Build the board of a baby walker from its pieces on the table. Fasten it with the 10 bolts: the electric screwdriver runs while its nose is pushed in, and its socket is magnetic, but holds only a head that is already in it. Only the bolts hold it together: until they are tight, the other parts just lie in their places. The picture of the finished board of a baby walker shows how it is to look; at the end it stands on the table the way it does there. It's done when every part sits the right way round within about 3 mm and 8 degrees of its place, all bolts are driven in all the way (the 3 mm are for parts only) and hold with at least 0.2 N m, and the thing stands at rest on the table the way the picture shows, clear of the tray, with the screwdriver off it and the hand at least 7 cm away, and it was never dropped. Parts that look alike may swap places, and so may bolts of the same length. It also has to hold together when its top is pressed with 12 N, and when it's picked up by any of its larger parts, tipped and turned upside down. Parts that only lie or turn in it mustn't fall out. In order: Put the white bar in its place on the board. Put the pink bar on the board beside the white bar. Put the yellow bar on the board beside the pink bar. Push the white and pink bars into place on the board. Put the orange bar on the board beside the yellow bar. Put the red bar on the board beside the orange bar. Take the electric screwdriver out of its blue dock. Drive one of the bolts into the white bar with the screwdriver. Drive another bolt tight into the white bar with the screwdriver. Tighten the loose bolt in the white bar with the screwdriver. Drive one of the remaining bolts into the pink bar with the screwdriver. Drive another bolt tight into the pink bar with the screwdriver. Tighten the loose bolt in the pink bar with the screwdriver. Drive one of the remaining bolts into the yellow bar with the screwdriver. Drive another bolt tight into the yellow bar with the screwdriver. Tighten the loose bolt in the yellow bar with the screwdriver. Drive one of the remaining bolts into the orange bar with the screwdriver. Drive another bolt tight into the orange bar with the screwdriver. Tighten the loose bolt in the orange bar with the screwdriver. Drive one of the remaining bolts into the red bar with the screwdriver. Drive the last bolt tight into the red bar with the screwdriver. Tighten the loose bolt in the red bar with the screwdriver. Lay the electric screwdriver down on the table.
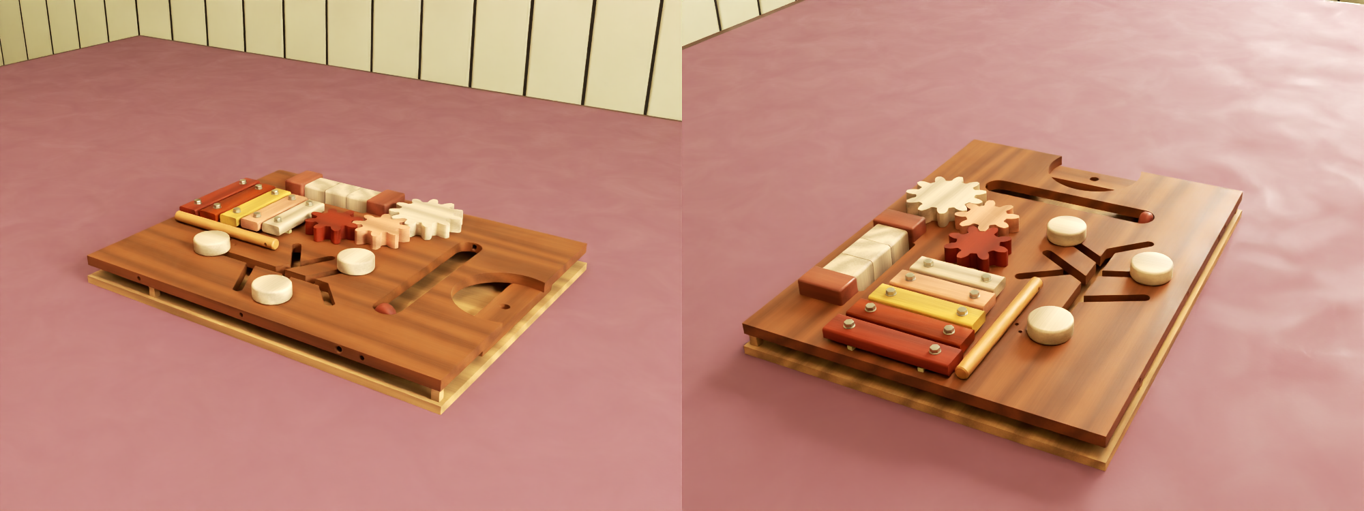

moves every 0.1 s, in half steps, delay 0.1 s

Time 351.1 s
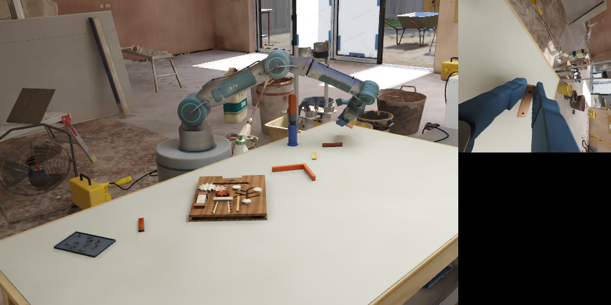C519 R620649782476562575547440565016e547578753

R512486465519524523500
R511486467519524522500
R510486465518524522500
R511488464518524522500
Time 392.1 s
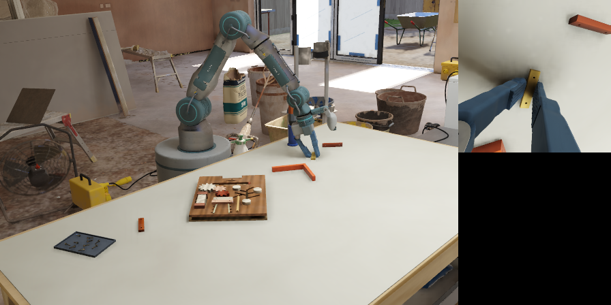C519 R583671725528596494594472479016e507537752

hold
R504510499500500500496
hold
hold
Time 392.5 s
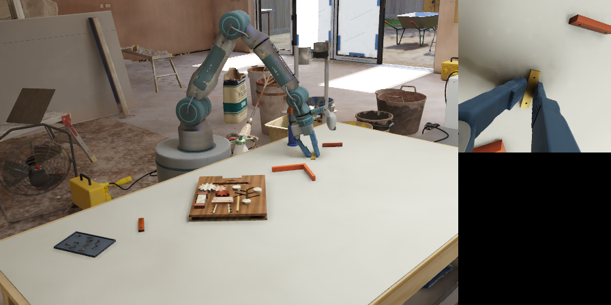C519 R583671725528596494593471479016e507537752

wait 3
R503504497
R502498498
R502480498500502498500
R497460497500506498500
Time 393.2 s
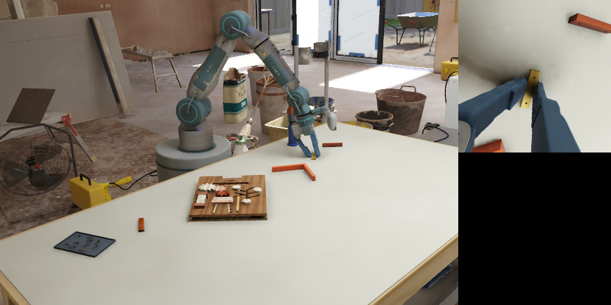C519 R583670725528596494593471478016e506537752

R481442482500512500500
R466436461500518500500
R452446439500524500500
R440462424500526500500
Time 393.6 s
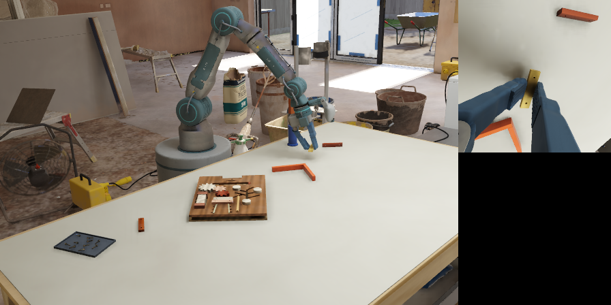C519 R579659719528596491590471469016e498533753

R435476417498526501500
R431484414498526501500
R431492413498526501500
R432496412498528501500
